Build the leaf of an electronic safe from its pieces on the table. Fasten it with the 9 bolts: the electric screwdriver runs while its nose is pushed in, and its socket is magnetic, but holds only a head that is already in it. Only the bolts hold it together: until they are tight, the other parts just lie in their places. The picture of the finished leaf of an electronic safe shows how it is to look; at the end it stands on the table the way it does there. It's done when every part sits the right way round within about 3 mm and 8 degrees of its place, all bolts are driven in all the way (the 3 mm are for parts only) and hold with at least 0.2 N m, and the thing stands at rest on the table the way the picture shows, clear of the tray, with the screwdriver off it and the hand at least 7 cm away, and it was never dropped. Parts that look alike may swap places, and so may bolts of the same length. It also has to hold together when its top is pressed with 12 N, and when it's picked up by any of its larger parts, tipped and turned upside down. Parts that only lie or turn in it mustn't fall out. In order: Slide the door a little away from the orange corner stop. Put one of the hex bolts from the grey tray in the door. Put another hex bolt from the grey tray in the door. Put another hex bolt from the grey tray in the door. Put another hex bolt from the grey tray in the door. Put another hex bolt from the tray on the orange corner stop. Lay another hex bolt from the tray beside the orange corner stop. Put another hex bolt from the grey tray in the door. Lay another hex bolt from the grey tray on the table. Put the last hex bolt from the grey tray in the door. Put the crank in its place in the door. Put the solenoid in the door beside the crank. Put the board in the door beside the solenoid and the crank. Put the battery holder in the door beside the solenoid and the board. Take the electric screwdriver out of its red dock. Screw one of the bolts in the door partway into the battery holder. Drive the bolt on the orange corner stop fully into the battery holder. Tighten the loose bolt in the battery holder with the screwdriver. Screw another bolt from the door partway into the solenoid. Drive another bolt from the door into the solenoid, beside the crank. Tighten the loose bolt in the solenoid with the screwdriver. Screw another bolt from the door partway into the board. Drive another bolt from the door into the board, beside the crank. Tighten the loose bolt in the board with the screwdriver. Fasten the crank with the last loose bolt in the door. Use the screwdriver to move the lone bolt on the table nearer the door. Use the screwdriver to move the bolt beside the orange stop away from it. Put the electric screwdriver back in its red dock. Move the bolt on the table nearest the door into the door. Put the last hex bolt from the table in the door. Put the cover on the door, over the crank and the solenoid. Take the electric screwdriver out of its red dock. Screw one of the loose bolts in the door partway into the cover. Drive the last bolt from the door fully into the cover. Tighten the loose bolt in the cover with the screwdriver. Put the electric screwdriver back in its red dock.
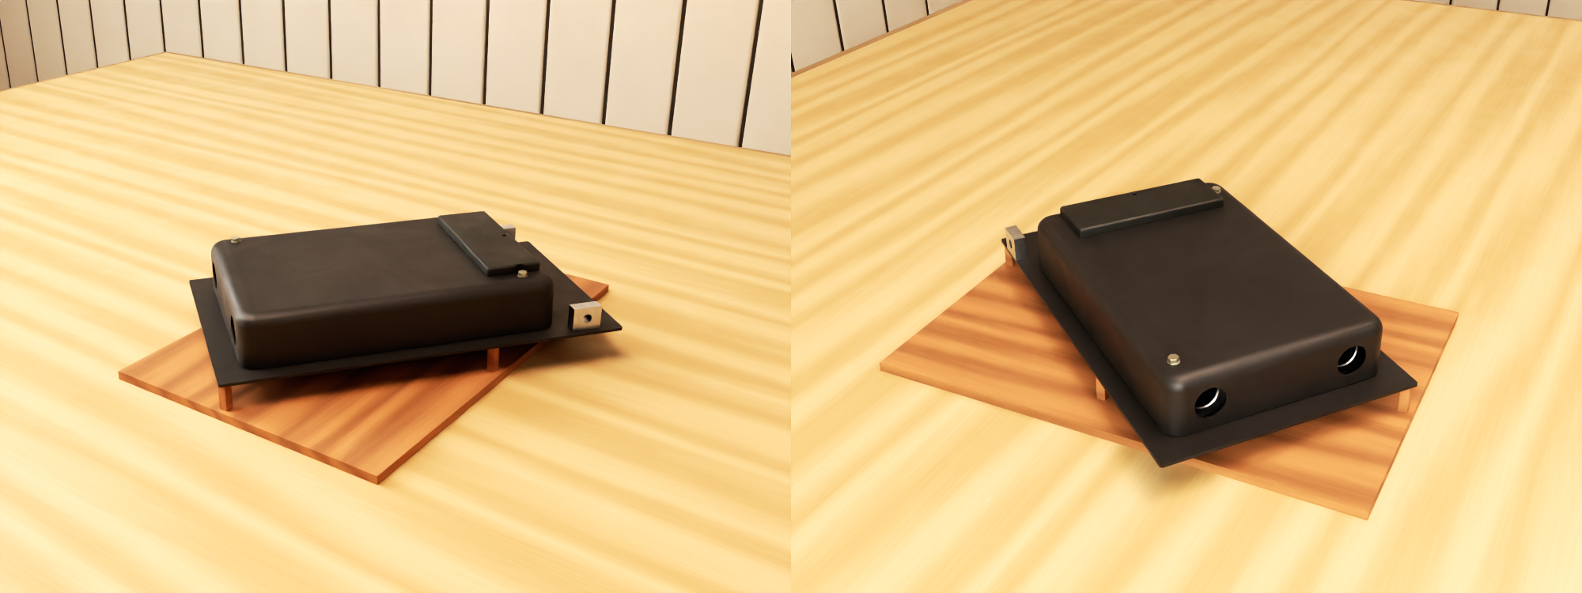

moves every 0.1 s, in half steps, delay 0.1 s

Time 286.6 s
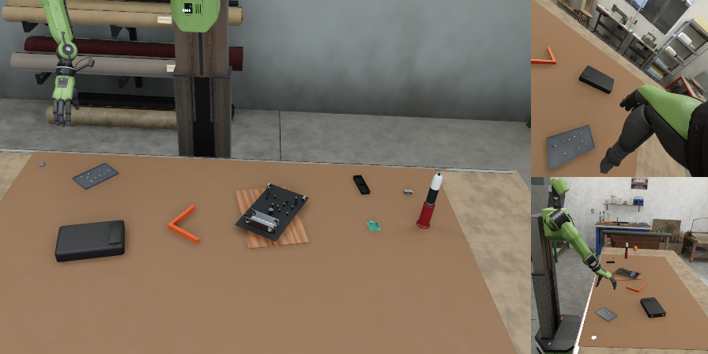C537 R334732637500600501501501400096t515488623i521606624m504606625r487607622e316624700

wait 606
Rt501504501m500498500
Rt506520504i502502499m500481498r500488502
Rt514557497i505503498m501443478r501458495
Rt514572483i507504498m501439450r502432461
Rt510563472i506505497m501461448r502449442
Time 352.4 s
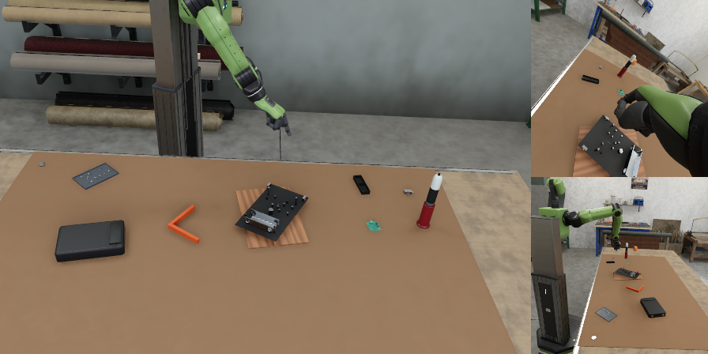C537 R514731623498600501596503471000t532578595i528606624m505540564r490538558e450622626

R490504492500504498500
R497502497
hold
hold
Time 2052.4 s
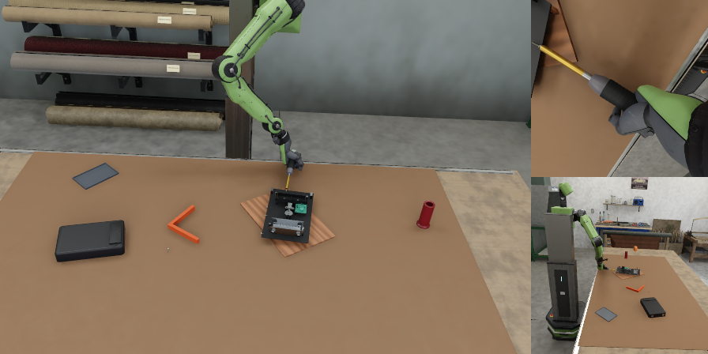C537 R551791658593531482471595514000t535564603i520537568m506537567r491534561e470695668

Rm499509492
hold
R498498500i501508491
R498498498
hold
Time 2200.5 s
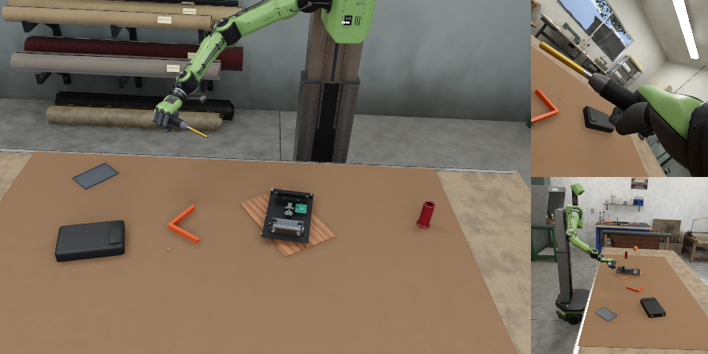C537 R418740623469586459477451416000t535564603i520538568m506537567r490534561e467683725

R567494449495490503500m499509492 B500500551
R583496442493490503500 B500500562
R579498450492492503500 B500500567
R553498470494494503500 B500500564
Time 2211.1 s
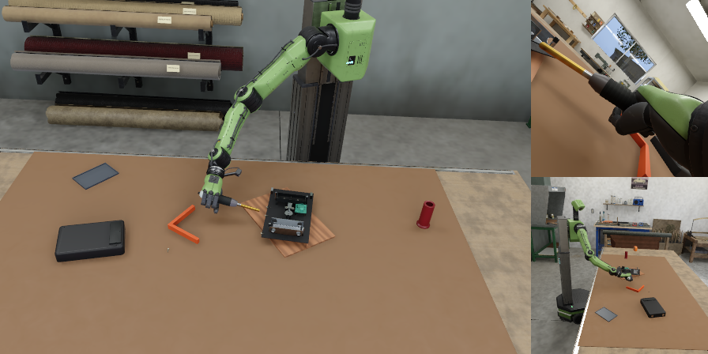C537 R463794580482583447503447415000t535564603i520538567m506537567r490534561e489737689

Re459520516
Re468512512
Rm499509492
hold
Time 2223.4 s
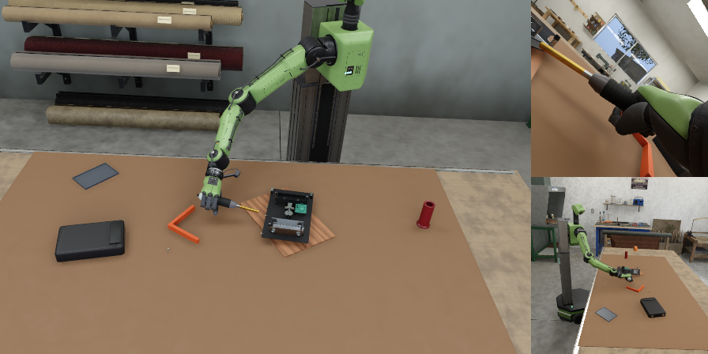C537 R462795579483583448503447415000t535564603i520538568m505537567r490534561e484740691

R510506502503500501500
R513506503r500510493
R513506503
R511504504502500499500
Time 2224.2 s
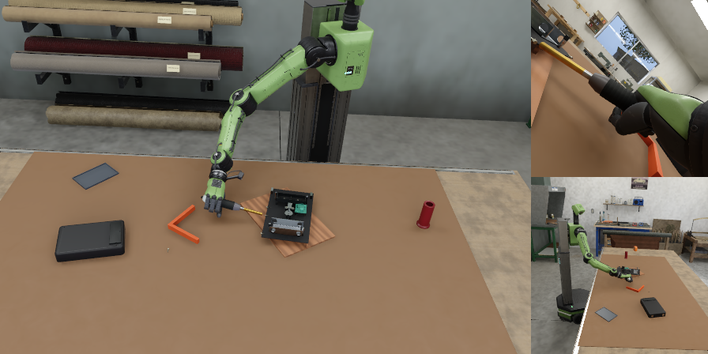C537 R465797580483584449503449414000t535564603i520538568m505537567r491535561e485741691

hold
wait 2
Rr499509492
Rm500509492
hold
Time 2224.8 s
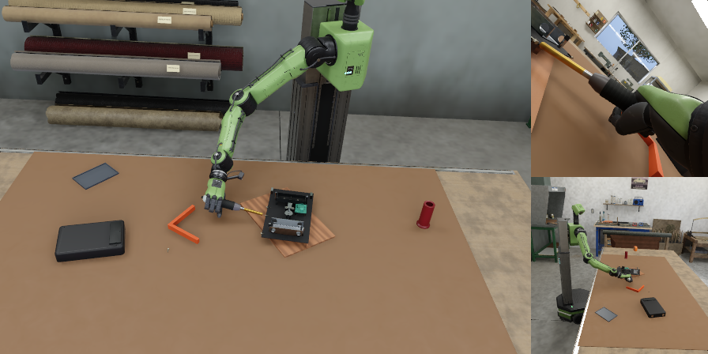C537 R466797580482584449503449414000t535564603i520538568m505537567r490534560e485741691

hold
Ri501507491
Rm499509492
hold
hold
hold
Rr499510493
hold
hold
hold
Rm500509492
hold
hold
hold
hold
Ri500507490
hold
hold
Rm501509492
hold
hold
hold
hold
Ri501507490
hold
Rm500509491
hold
hold
Rm499509492
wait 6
Rm500509492
hold
hold
hold
hold
Rm501509492
Rr500510492
hold
hold
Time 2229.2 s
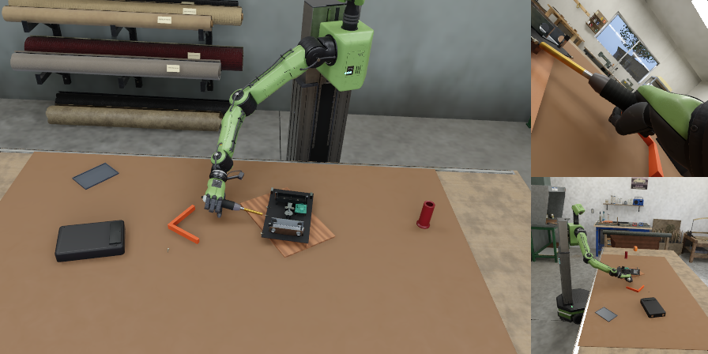C537 R466797580482584449503449414000t535564603i520538568m506537567r491534561e485741691

Ri501507491
hold
hold
Rm499509492
hold
Ri501507490r499510493
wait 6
Rr498510493
hold
hold
hold
hold
Rr500509492
Rm501509491
hold
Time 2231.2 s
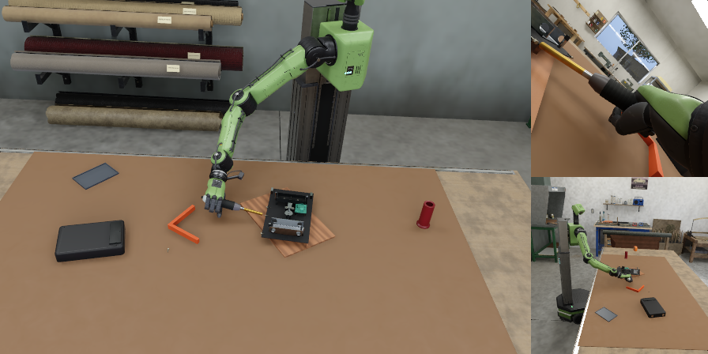C537 R466797580482584449503449414000t535564603i520538568m505537567r490534561e485741691

hold
Rr499510493
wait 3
Rm499509492
R501500506504504498500
R502502513508508498500
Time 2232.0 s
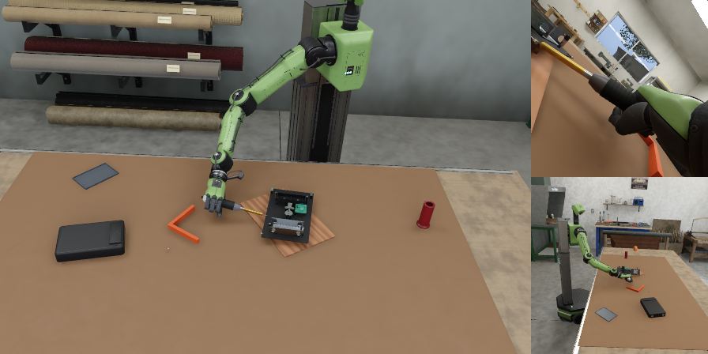C537 R466797580482584449503449414000t535564603i520538567m506537567r491534561e485741691

R505500518510512497500
R505498520510512497500
R505498518508510498500
R504500516507508496500
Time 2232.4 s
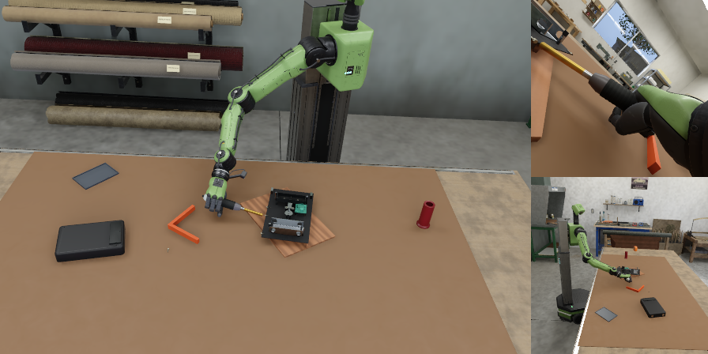C537 R466798583480587456496454411000t535564603i520538568m505537567r491534561e483740693

R505500513505506497500
R504500512504504498500
R504498507504502498500
hold
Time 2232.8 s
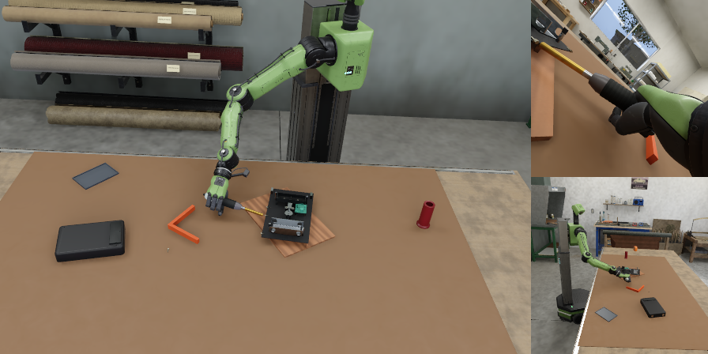C537 R466799585479589460492457410000t535564603i520538568m505537567r491534561e482738695

R502496504i500507490m500510492
hold
hold
R501498502
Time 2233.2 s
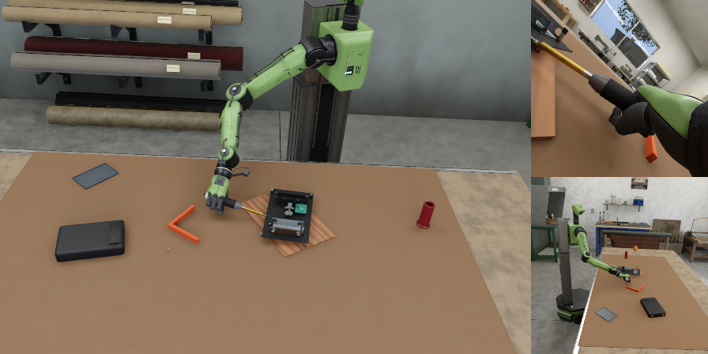C537 R466799586479589460491458410000t535564603i520538568m505537567r490535561e481737695

hold
hold
Rm501509492
Ri501507490
hold
hold
hold
Rm500509492
hold
hold
hold
hold
Rm499509492
hold
hold
hold
hold
hold
hold
Rm500509491
hold
hold
hold
hold
Rm501509492
hold
hold
Ri501507490
hold
hold
Rm500509492
hold
hold
hold
Rm499509492
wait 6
Rm500509492
hold
hold
hold
hold
hold
Rm501509492
hold
hold
hold
hold
hold
Rm500509492
hold
hold
hold
Rm499509492
hold
hold
hold
R503498501
R505500502
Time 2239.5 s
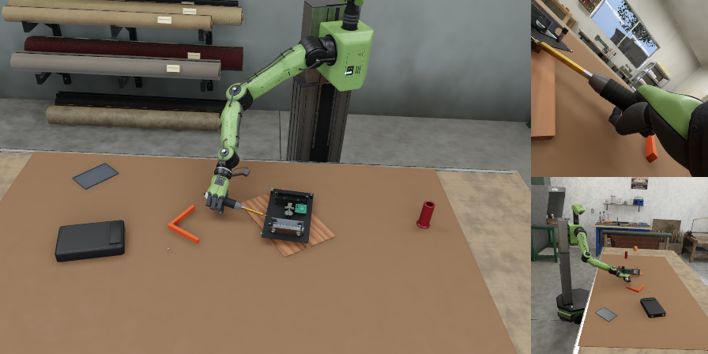C537 R466799586479589460491458410000t535564603i520538568m505537567r490534561e481737695

R505500502
R505498502
R504498500m500509492
R503498501
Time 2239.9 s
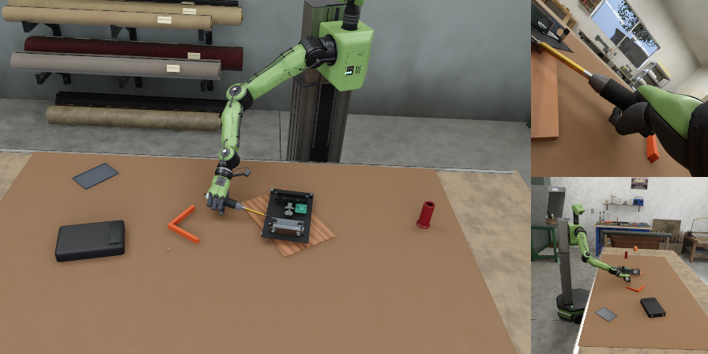C537 R467799586479589460491458410000t535564603i520538568m505537567r490534561e481738695

hold
hold
hold
hold
Rm501509492
hold
hold
hold
hold
hold
Rm500509492
hold
hold
hold
Rm499509492
hold
hold
hold
hold
hold
hold
Rm500509492
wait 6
Rm501509492
hold
hold
hold
hold
hold
Rm500509492
hold
hold
R503496501
R503496501500500500500m499509492
R503498501
R503500501
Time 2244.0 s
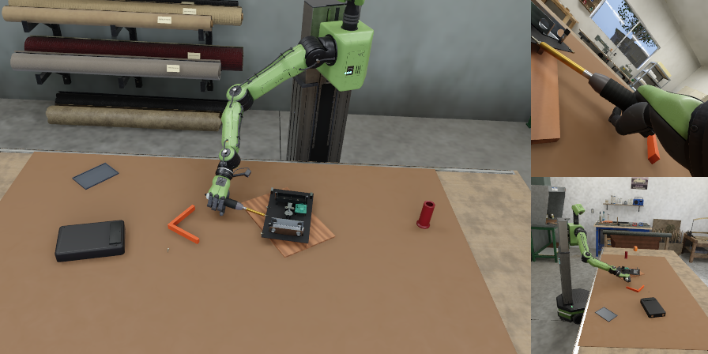C537 R468799585479589460491458410000t535564603i520538568m505537567r490534561e482738695

hold
R504498503
R504496503
R504496503
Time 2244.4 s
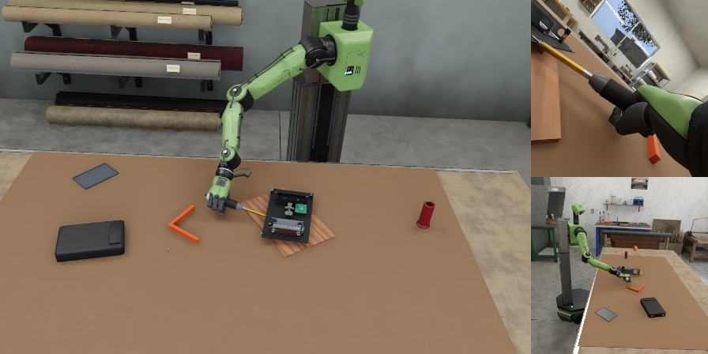C537 R468799585479589460491458410000t535564603i520538568m505537567r490534561e482739695

hold
hold
Rm500509492
hold
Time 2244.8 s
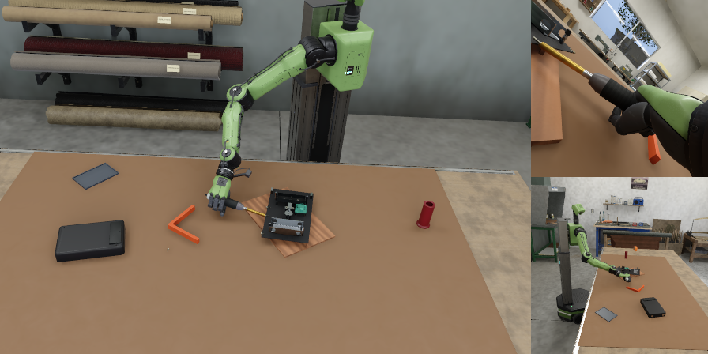C537 R468799585479589460491458410000t535564603i520538568m505537567r490534561e482738695

hold
hold
Rm501509492
hold
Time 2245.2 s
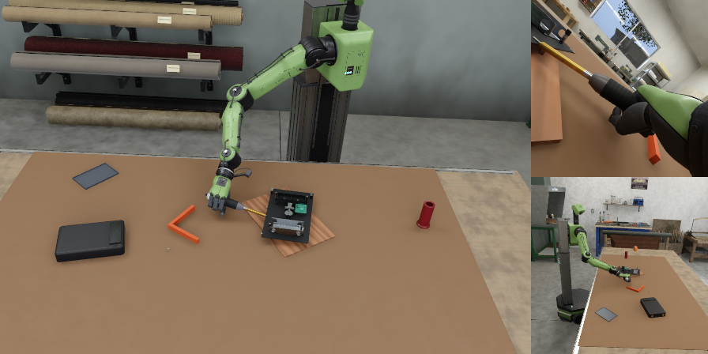C537 R468799585479589460491458410000t535564603i520538568m505537567r490534561e482738695

Ri500507491
hold
hold
hold
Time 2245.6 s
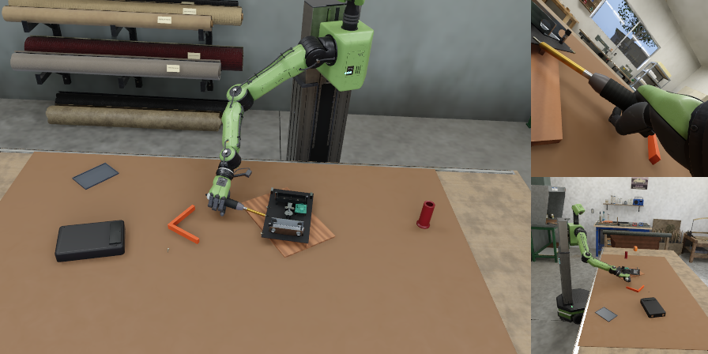C537 R468799585479589460491458410000t535564603i520538568m506537567r490534561e482738695

hold
Rm500509491
Ri501507490
hold
hold
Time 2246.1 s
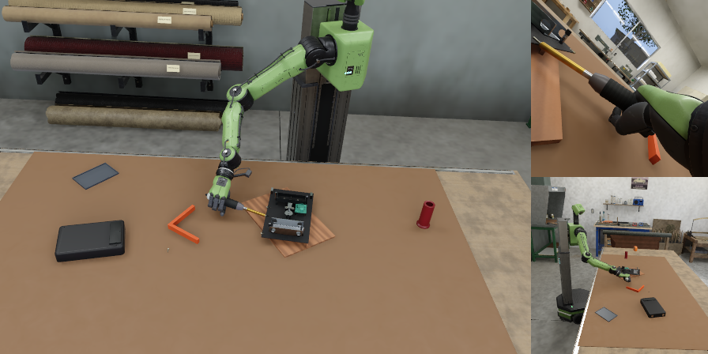C537 R468799585479589460491458410000t535564603i520538568m506537567r490534561e482738695

R503498501m499509492
hold
hold
R504498503
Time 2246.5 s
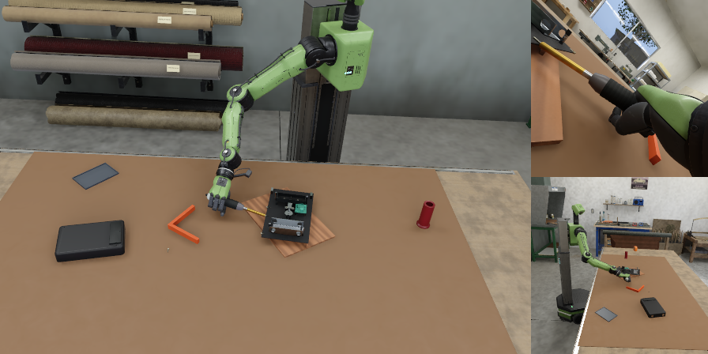C537 R468799585479589460491458410000t535564603i520538568m505537567r490534561e482739695

hold
hold
hold
Rm500509492
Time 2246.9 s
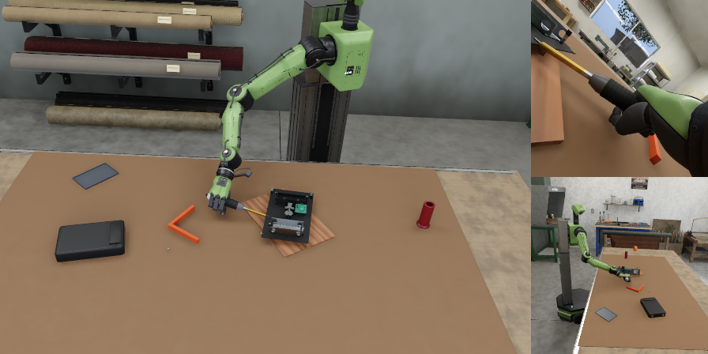C537 R468799585479589460491458410000t535564603i520538568m505537567r490534561e482739695

hold
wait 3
Rm501509492
hold
hold
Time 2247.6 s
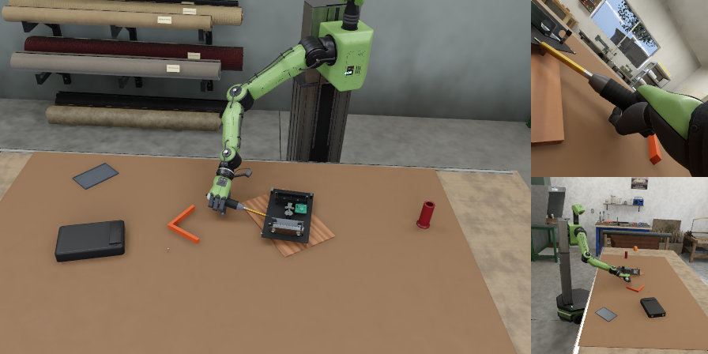C537 R468799585479589460491458410000t535564603i520538568m506537567r490534561e482739695

hold
hold
hold
Ri501507490m500509492
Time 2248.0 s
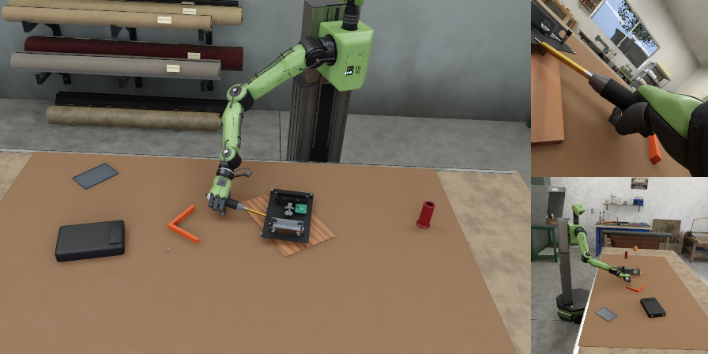C537 R468799585479589460491458410000t535564603i520538568m506537567r490534561e482739695

hold
hold
hold
Rm499509492
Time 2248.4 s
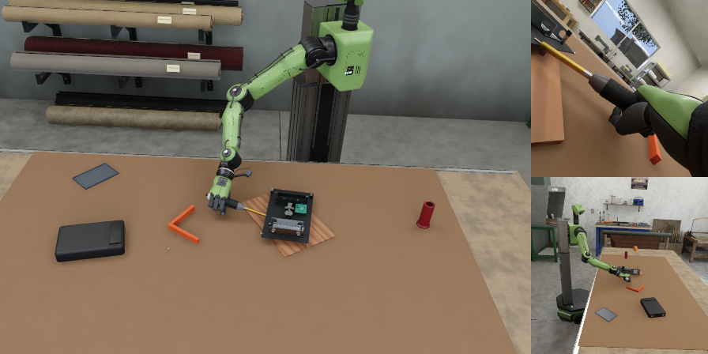C537 R468799585479589460491458410000t535564603i520538568m506537567r490534561e482739695

hold
hold
hold
R502498499
hold
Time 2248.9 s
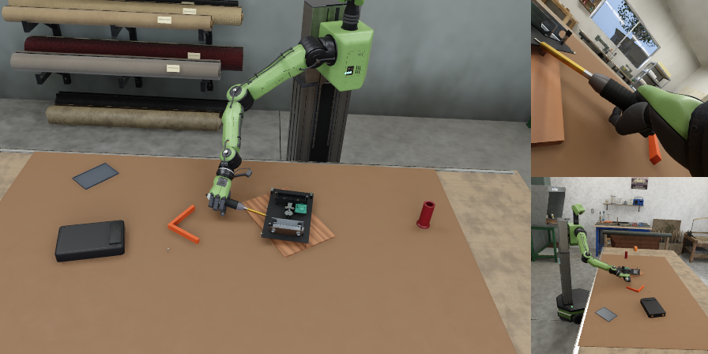C537 R469799585479589460491458410000t535564603i520538568m505537567r490534561e482739695

R503496501
R501496502
R498496501m500509492
R496498502
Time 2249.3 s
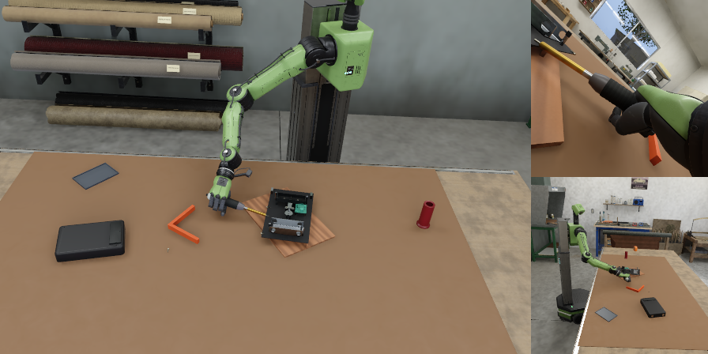C537 R469799585479589460491458410000t535564603i520538567m505537567r490535561e482738695

R495496503
R496494502
R496492502m501509492
R500490500
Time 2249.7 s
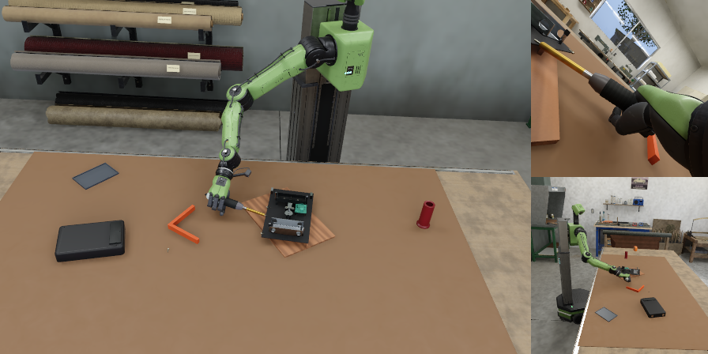C537 R468799585479589460491458410000t535564603i520538568m505537567r490534561e482738695

R500488500
R501490502
hold
hold
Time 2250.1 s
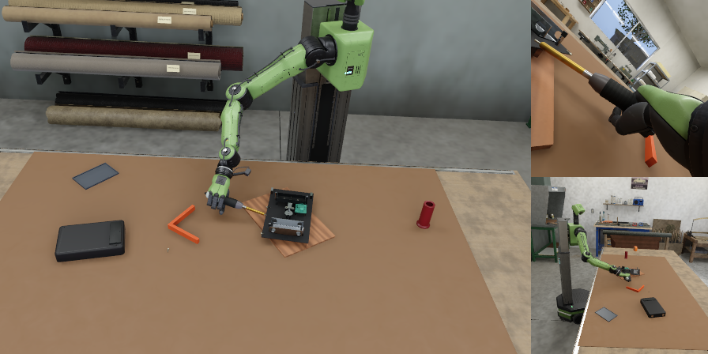C537 R467797585479589460491457410000t535564603i520538568m506537567r490534561e481737695

hold
Rm500509491
hold
hold
Rm499509492
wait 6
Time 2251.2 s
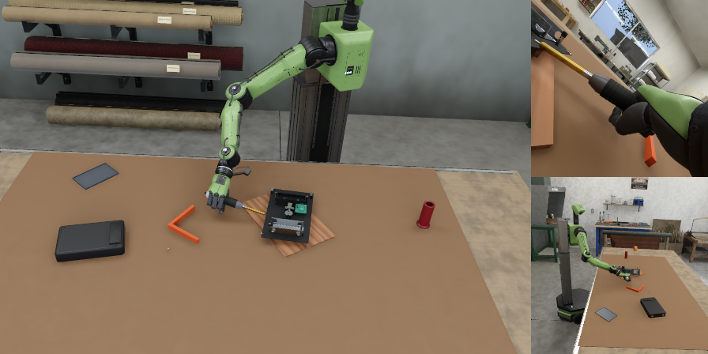C537 R467797585479589460491458410000t535564603i520538567m505537567r490534561e481736695

Rr499509492
hold
Rm500509492
Ri501507491
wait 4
Rm501510492
Rr500510493
R501494502
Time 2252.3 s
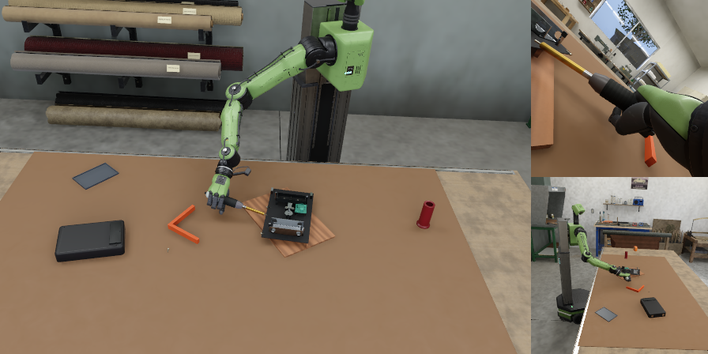C537 R467797585479589460491458410000t535564603i520538568m506537567r490534560e481736695

R501486502
R501476502e500478500
R503464501e503468501
R504454503e504458500
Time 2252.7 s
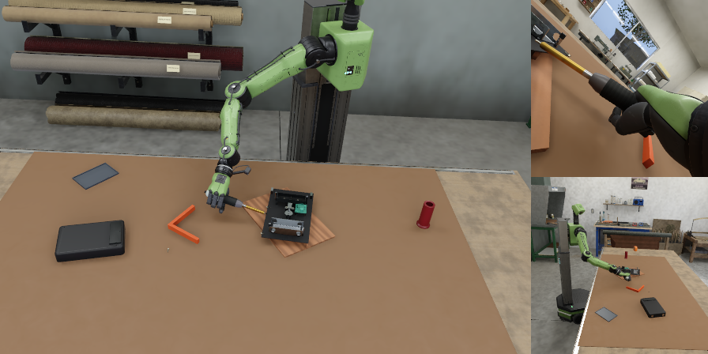C537 R467794585478589460491458410000t535564603i520538568m506537567r491534561e480732695

R502448504m499509492e501450502
R502442504e500442500
R501434502i501507490e500436500
R501428502r499509492e503430501
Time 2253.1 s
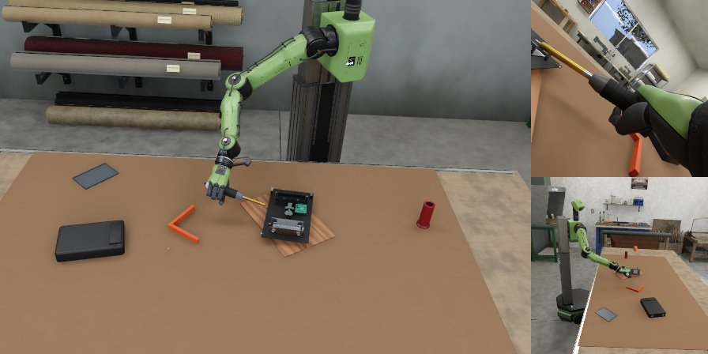C537 R467783585479589460491458410000t535564603i520538568m505537567r491535561e480721695

R502422504e507424501
R500420504m500509491e512422501
R502418504e517422503
R500418504r499510493e522424504
